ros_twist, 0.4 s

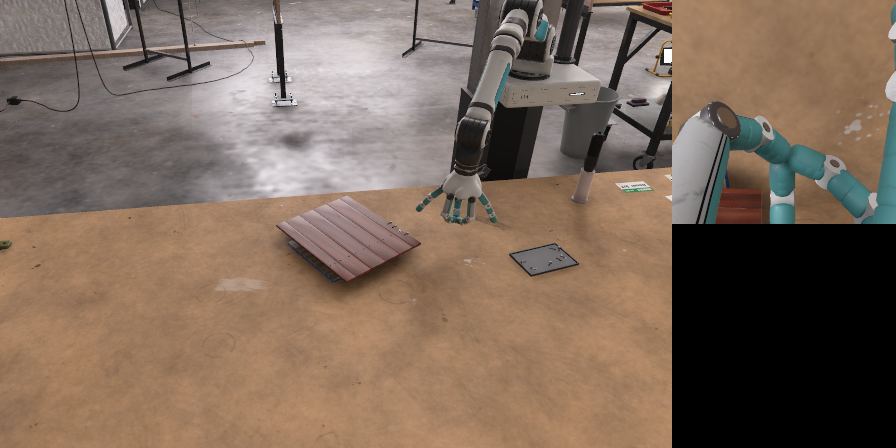R 614 -415 73, 3 -5 -100, 94 -34 4, 2, tips 0 -7 131, 100 -33 139, 7 7 132, -7 7 132, -100 -32 140. Base. Camera 1743 -894 864, -82 11 -56, 14 99 0

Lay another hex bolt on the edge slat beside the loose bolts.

twist: {linear: {x: -0.095, y: -0.205, z: 0.000}, angular: {x: -0.03, y: -0.11, z: -0.80}}
gripper: {position: 0.000}
thumb: {thumb_x: 0.000, thumb_y: 0.000, thumb_z: 0.000}
index: {index_x: 0.000, index_y: 0.000, index_z: 0.000}
middle: {middle_x: 0.000, middle_y: 0.000, middle_z: 0.000}
ring: {ring_x: 0.000, ring_y: 0.000, ring_z: 0.000}
little: {little_x: 0.000, little_y: 0.000, little_z: 0.000}
cmd_vel: {linear: {x: 0.000, y: 0.000}, angular: {z: 0.000}}
